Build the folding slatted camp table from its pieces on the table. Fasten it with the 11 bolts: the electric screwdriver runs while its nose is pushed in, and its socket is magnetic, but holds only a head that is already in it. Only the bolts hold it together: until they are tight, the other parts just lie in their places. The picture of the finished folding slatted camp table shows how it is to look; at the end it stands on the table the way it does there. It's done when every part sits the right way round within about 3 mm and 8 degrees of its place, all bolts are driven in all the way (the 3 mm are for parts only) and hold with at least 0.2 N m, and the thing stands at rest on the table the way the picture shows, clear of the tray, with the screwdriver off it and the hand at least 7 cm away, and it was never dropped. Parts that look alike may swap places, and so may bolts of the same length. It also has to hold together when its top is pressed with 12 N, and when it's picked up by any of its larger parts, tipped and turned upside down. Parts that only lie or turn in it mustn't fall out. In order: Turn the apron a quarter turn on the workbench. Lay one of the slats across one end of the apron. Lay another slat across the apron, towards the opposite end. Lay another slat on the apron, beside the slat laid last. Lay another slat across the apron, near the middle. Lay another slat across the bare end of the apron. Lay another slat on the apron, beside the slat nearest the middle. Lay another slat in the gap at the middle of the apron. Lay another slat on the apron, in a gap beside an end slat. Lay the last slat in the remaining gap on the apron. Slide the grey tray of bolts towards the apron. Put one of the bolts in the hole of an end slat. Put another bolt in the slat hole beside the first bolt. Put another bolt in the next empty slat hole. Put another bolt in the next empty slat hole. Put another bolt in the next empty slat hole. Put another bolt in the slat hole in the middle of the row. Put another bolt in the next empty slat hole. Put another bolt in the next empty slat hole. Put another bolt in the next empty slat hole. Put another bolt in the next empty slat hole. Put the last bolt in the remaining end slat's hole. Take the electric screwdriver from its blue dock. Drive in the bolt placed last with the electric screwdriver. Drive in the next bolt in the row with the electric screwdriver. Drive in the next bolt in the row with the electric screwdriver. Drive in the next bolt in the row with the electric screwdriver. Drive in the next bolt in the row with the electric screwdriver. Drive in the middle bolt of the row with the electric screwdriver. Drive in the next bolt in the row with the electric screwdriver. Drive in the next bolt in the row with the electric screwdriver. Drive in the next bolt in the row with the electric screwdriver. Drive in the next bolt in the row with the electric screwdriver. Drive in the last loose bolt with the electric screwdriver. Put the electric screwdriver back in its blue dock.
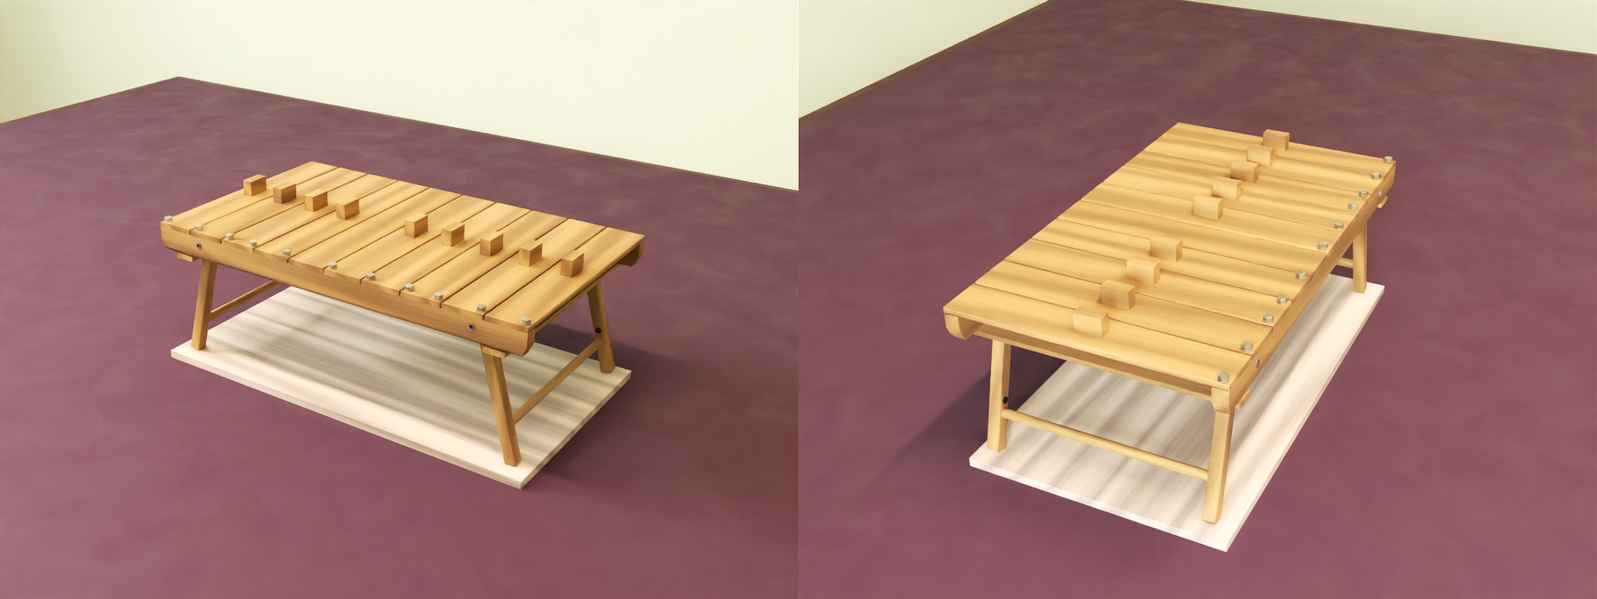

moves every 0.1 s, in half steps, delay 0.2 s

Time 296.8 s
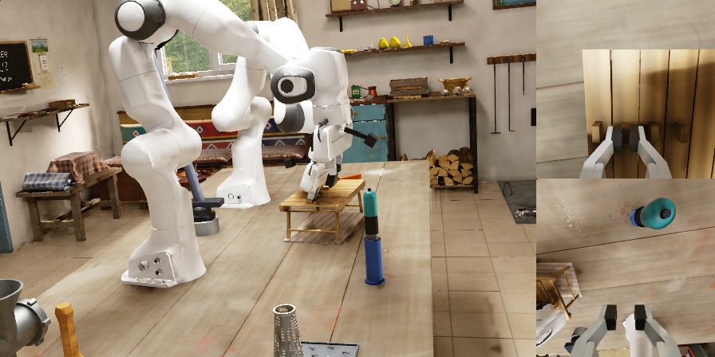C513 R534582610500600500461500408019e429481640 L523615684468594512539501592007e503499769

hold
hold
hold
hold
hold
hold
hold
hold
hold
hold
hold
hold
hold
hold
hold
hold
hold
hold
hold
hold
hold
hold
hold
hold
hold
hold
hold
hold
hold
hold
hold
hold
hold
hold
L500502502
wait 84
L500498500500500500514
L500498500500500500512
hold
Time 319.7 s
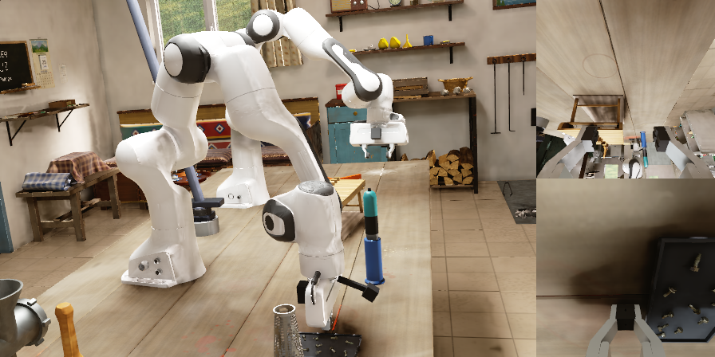C513 R517644536500600500473500404000e469507592 L587608772484591461592500461059e504488804

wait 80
R500500500500500500512
R500492500
R500486498
R497482488
R492484481
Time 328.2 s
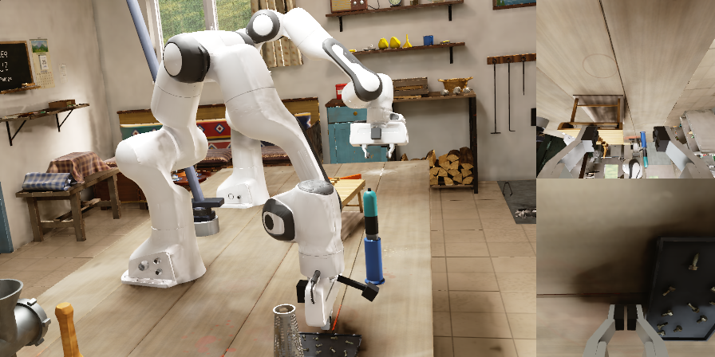C513 R517643536500600500472500404010e469506592 L587608772484591461592500461059e504488804

R490492472
R489504470
R491516477
R497514488
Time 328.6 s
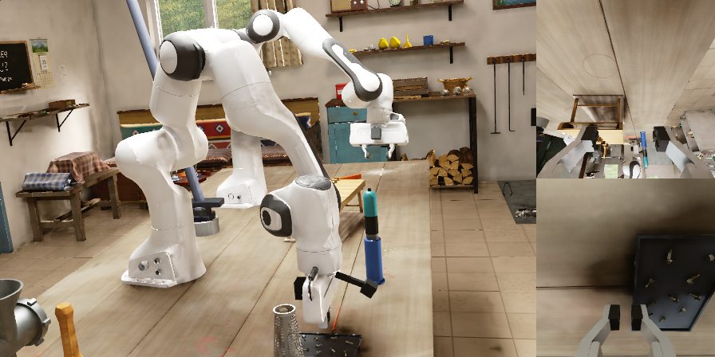C513 R516641531500600500473500404012e467505592 L587608772484591461592500461059e504488804

R500512500
R500508498
R500504500
R500504500
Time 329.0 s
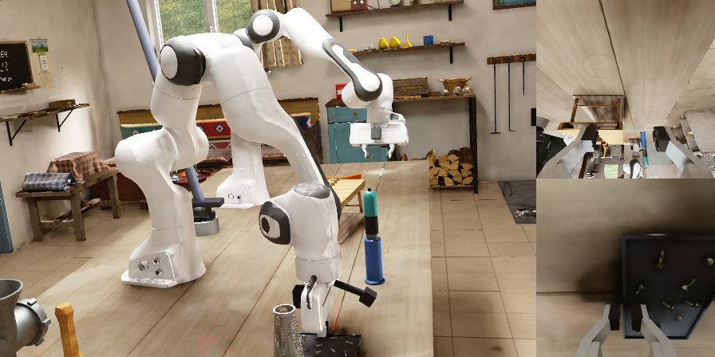C513 R515644529500600500472500404012e468508590 L587608772484591461592500461059e504488804

R500504500
hold
hold
R500500500500500500497
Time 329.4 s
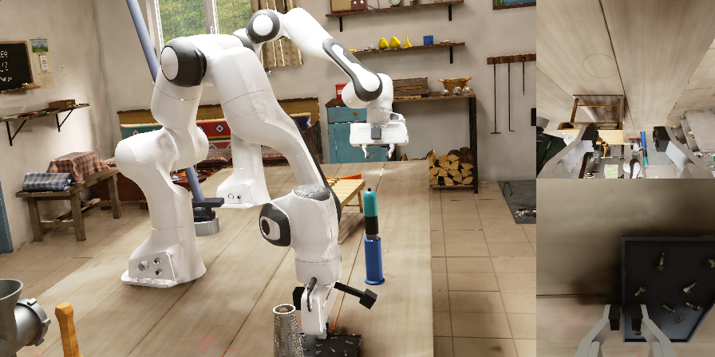C513 R515645529500600500472500404012e468508589 L587608772484591461592500461059e504488804

hold
hold
R500500500500500500497
hold
hold
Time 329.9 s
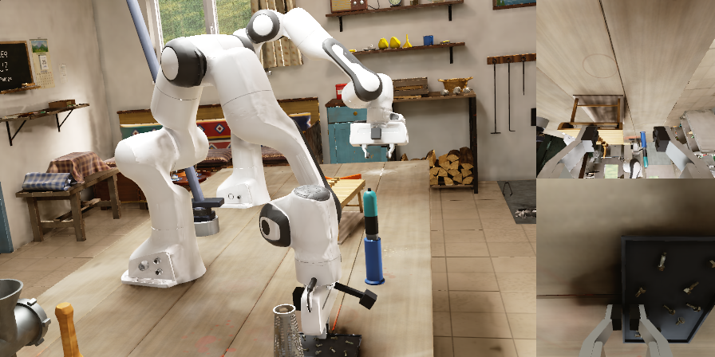C513 R515645529500600500472500404008e468508589 L587608772484591461592500461059e504488804

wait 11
R500500500
R500500502
R501500504
R502500508
R505500515
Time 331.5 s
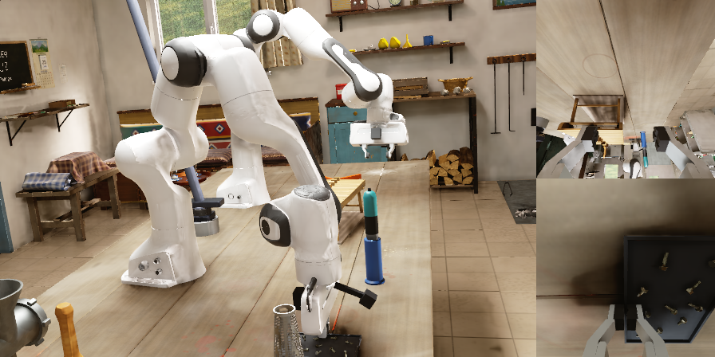C513 R515645529500600500472500404003e468508589 L587608772484591461592500461059e504488804

R507502521
R507502525
R507502525
R509500525
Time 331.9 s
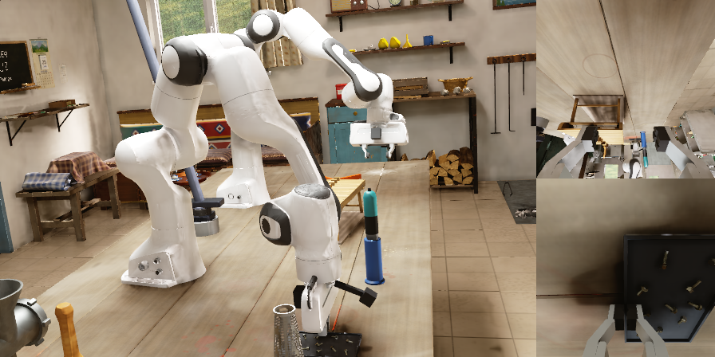C513 R515645531500600500472500404003e468508590 L587608772484591461592500461059e504488804

R510502527
R509502525
R509502523
R509500523
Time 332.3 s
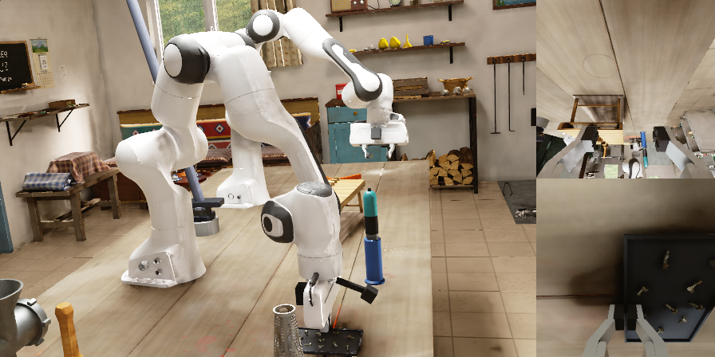C513 R516645535500600500472500404003e469507592 L587608772484591461592500461059e504488804

R507500523
R507500523
R507500523
R507500525
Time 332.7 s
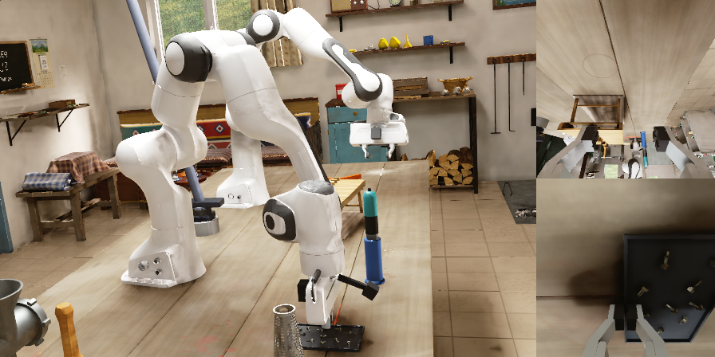C513 R518645539500600500472500404003e469506593 L587608772484591461592500461059e504488804

R507500523
R507502523
R507502523
R507502525
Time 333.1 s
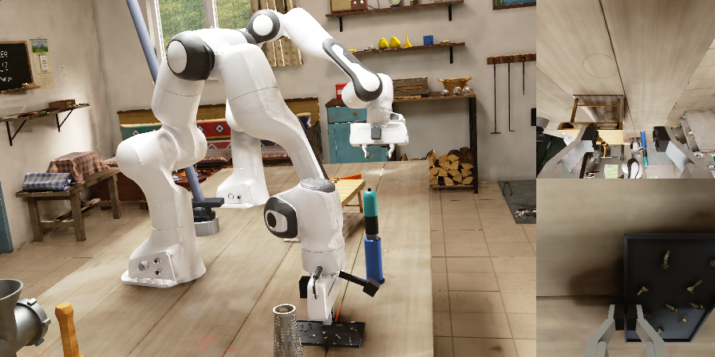C513 R519645542500600500472500404003e470505595 L587608772484591461592500461059e504488804

R507500523
R507500523
R507500523
R507500523
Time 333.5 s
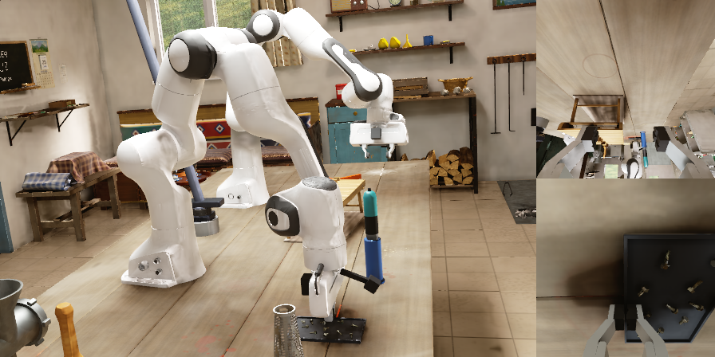C513 R520645546500600500472500404003e471505597 L587608772484591461592500461059e504488804

R507500523
R507500523
R507500523
R507500521
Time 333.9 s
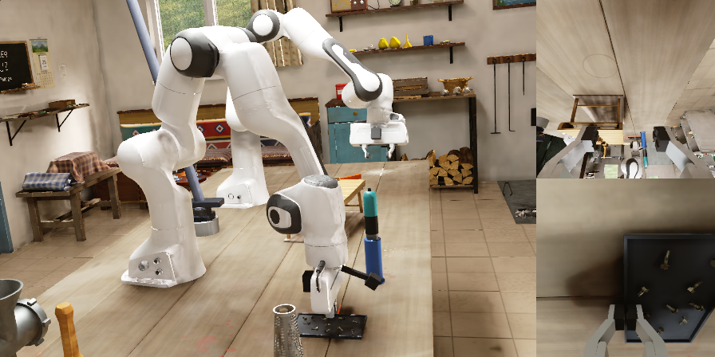C513 R521645551500600500472500404003e471504598 L587608772484591461592500461059e504488804

R506500519
R506500517
R505500515
R504500511
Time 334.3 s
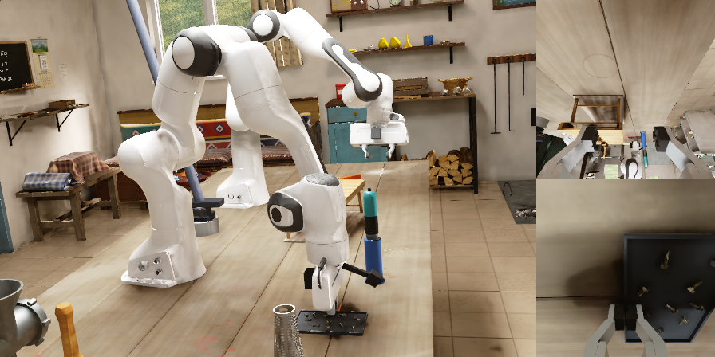C513 R522645554500600500472500404003e472503600 L587608772484591461592500461059e504488804

R504500507
R503500505
hold
hold
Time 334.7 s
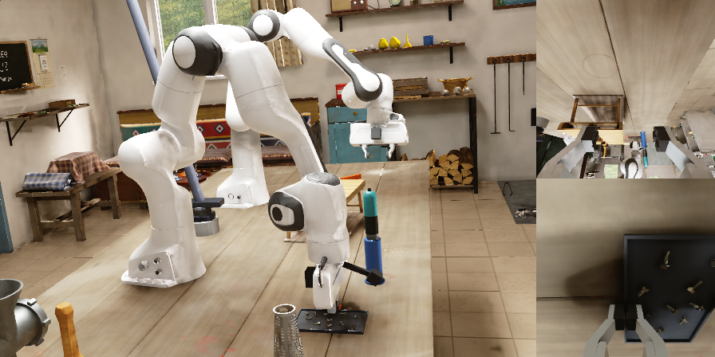C513 R522645556500600500472500404003e472503600 L587608772484591461592500461059e504488804

hold
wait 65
R501498504
R501496504500500500508
hold
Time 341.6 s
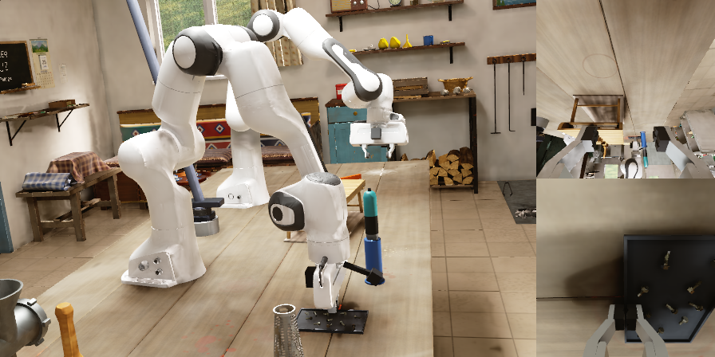C513 R522645556500600500472500404003e472503601 L587608772484591461592500461059e504488804

hold
hold
R500496500
R500486500
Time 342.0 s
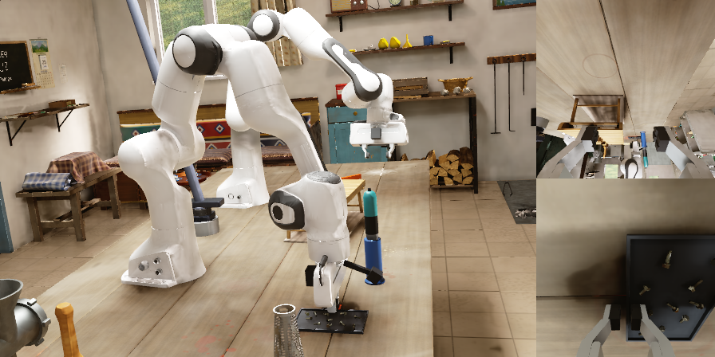C513 R523644556500600500472500404011e472503601 L587608772484591461592500461059e504488804

R497476497504502507511
R492470491508504519500
R484470485515508532500
R475478477522512546500
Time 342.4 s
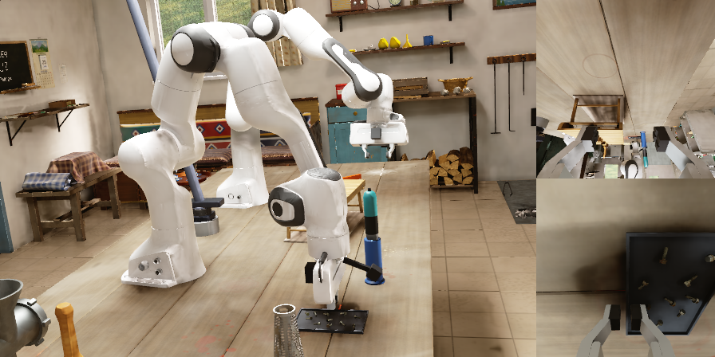C513 R522642556498600501472500404011e471501602 L587608772484591461592500461059e504488804

R467484470525516558500
R465488469524516564500
R467486470522514563500
R472490475520510553500
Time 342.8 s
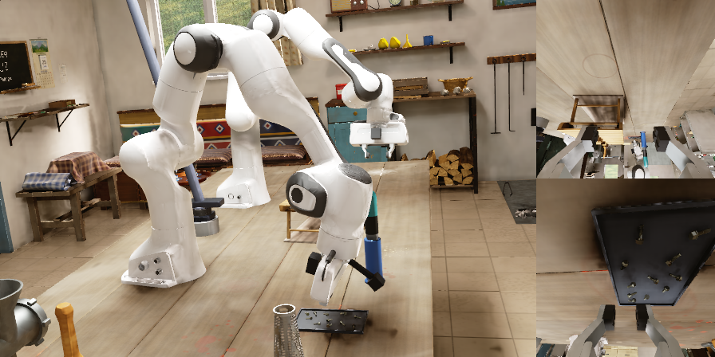C513 R518637552470594516463504407022e473504602 L587608772484591461592500461059e504488804

R480498482514506538500
R488510490507504523500
R495516495503502512500
hold
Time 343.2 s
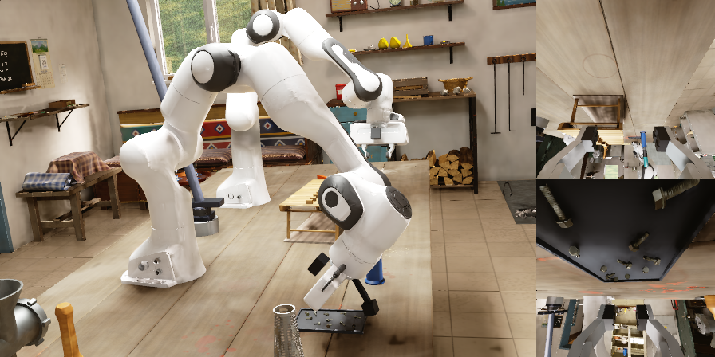C513 R512635547441574530455501410022e482516596 L587608772484591461592500461059e504488804

R500502500500500502500
hold
R500500500
hold
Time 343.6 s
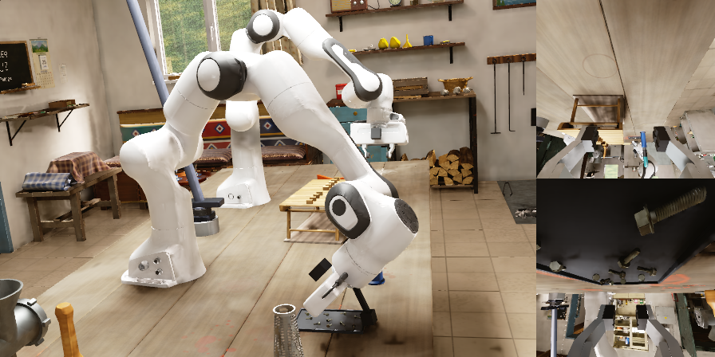C513 R511637546437571532454500411022e484519595 L587608772484591461592500461059e504488804

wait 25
R500500500500500500489
R495504503
R489508506
R483516508500502500500
R483520508
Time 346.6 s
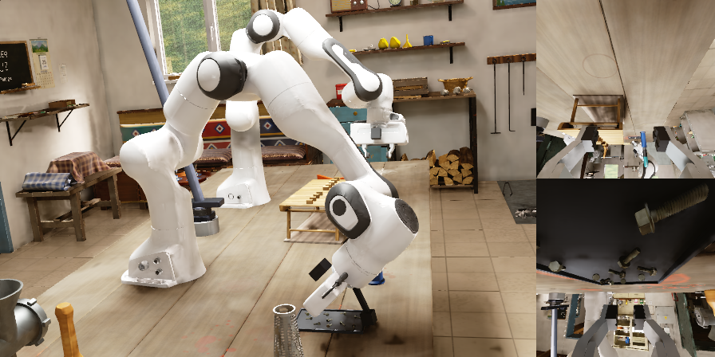C513 R511637546437571532454499411011e484519595 L587608772484591461592500461059e504488804

R487522507500502500500
R495518503
R500512500
R500508500
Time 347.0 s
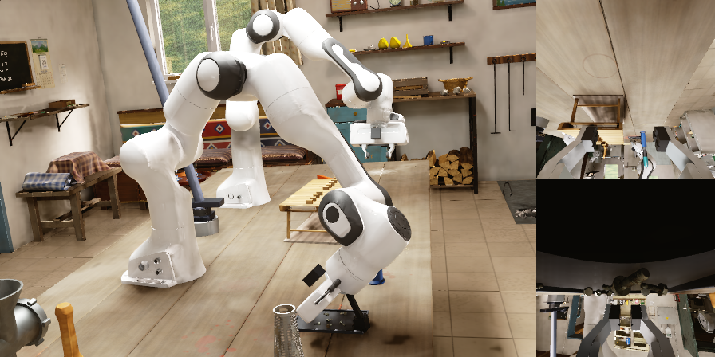C513 R508641548437571533453499411011e484519595 L587608772484591461592500461059e504488804

R500506500
R500506500
R500506500
R500506500
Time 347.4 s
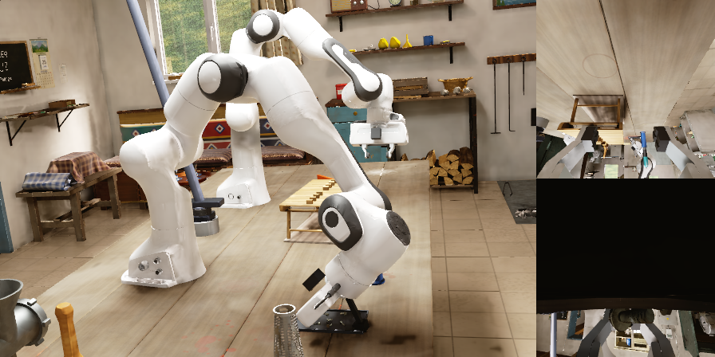C513 R508643548437571533453499412011e485520594 L587608772484591461592500461059e504488804

R500504500
R500504500500500500489
hold
hold
hold
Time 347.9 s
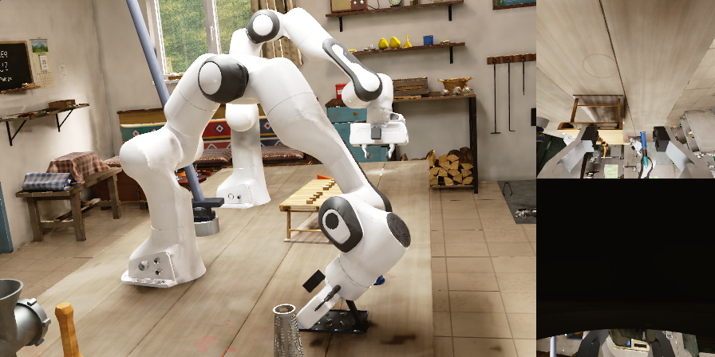C513 R508644548437571533453500412011e485521594 L587608772484591461592500461059e504488804

hold
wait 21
R498494500
R500482502
R504456511503496497500
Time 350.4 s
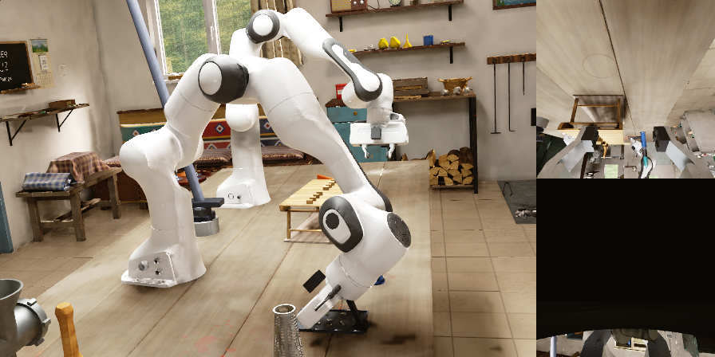C513 R508644548437571533453500412006e485521594 L587608772484591461592500461059e504488804

R509434525507492494500
R515418540510486492500
R518416553514482491500
R521416559518478490500
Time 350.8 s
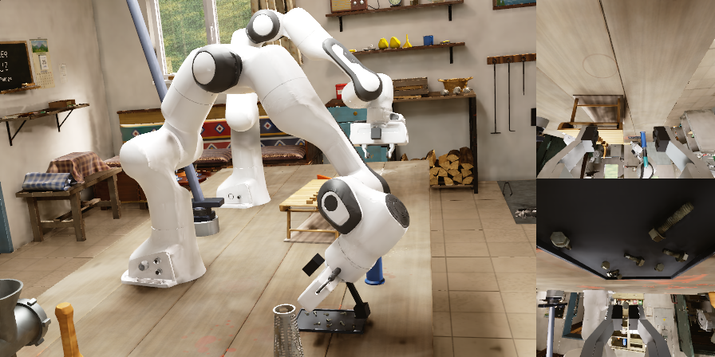C513 R509636550438571533456503410006e482515597 L587608772484591461592500461059e504488804

R521414559519478492500
R520414557519480492500
R523414559518480490500
R521414559518480490500
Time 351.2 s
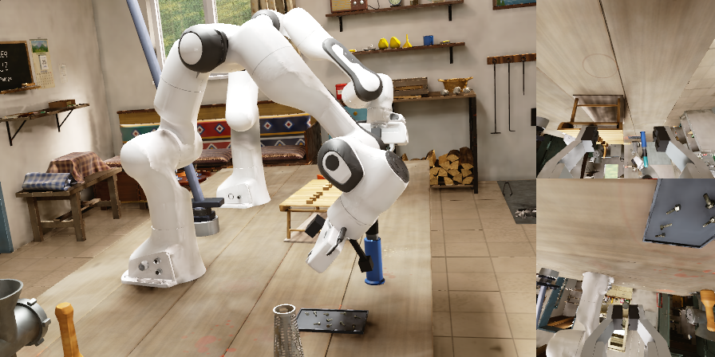C513 R513616564438572531472518405006e474503605 L587608772484591461592500461059e504488804

R521414559516478490500
R521416561516478490500
R522418565518478490500
R525424568520476490500
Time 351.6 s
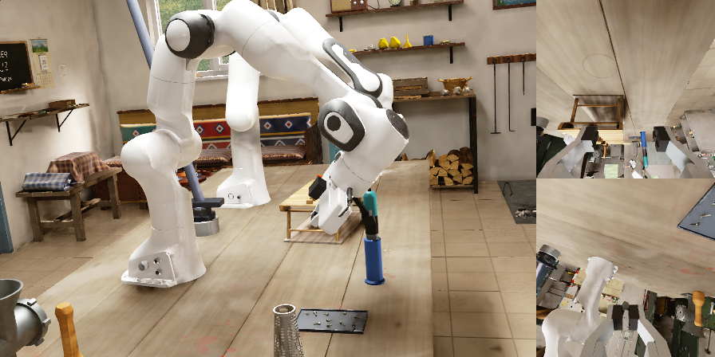C513 R517598576439573530490531405006e466494612 L587608772484591461592500461059e504488804

R528430572522474489500
R529440578522472489500
R529448580524472487500
R530456584524470487500
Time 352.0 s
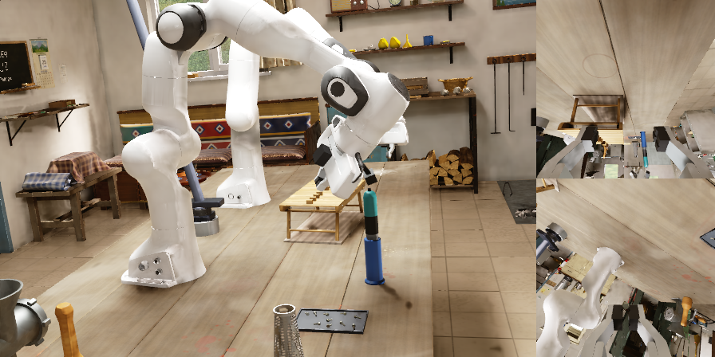C513 R522582590440574530510544411006e459489619 L587608772484591461592500461059e504488804

R531462585523468485500
R531472589525466484500
R531478589525466484500
R532488591526468486500
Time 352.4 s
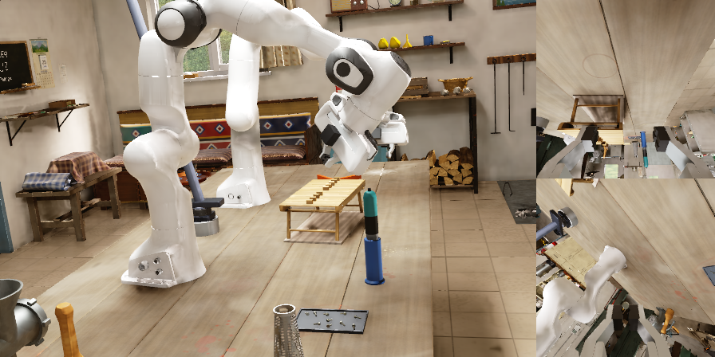C513 R529573608441575529535556425006e456487625 L587608772484591461592500461059e504488804

R532494593525466484500
R532498593525466484500
R532498593525466484500
R532500593525466484500
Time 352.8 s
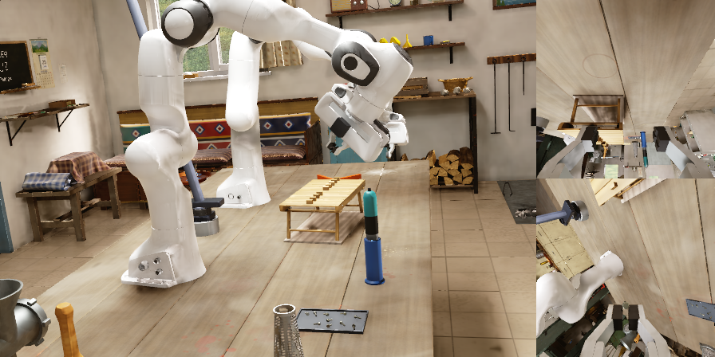C513 R535571628442576528558563448006e457487628 L587608772484591461592500461059e504488804

R530502592525466484500
R532502591523466485500
R532502591524464487500
R534502593524464487500
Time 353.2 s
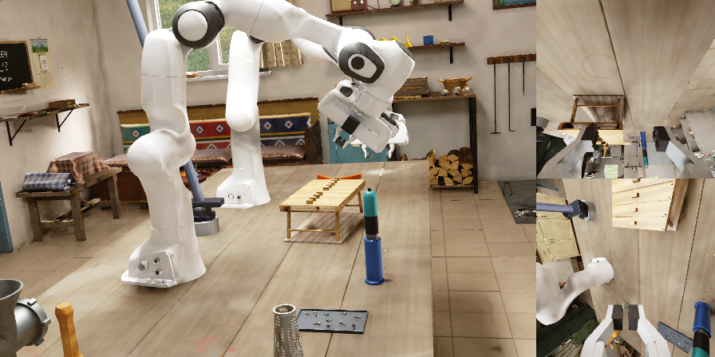C513 R542571647443578527575562477006e460488631 L587608772484591461592500461059e504488804

R534504593524466487500
R532508593523466485500
R530516590525464484500
R530522590524464487500
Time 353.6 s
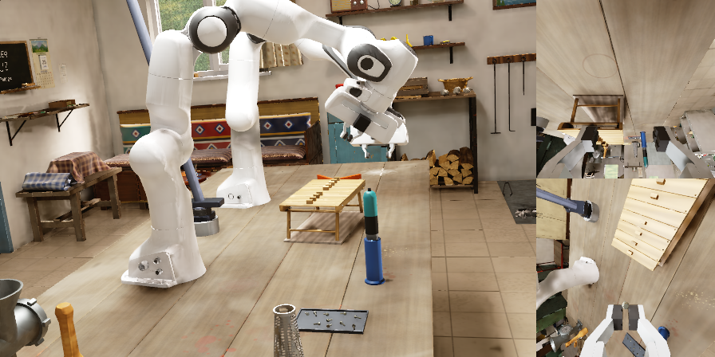C513 R549571667444579526582556509006e467491634 L587608772484591461592500461059e504488804

R531526589524466487500
R531532589522466487500
R531538587522466487500
R529546586522468487500
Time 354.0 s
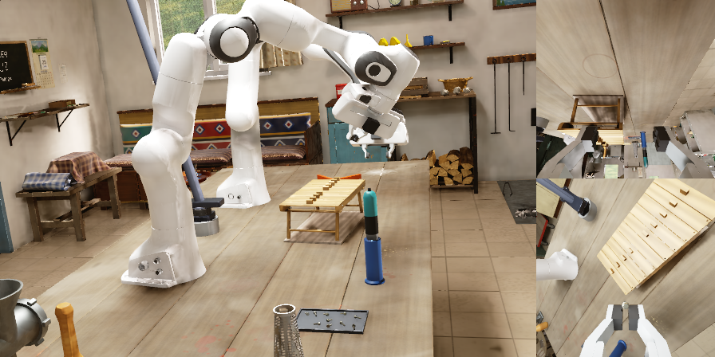C513 R555576686445580525581543540006e475496637 L587608772484591461592500461059e504488804

R530550584522468487500
R530556582520468488500
R527560578518470488500
R525562577518470488500
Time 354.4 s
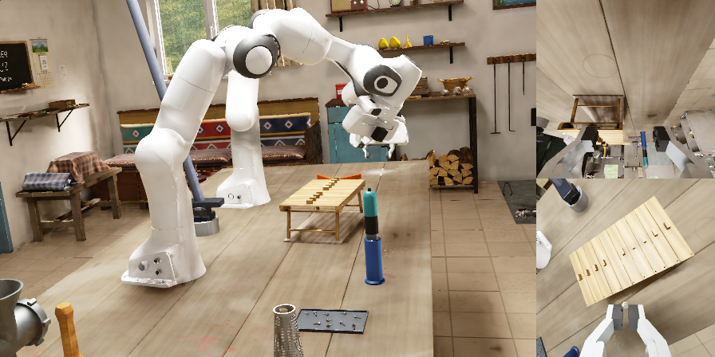C513 R562585704446581524571528565006e486506641 L587608772484591461592500461059e504488804

R526564574518470488500
R526564574518470490500
R526564574518470490500
R518562566516476490500
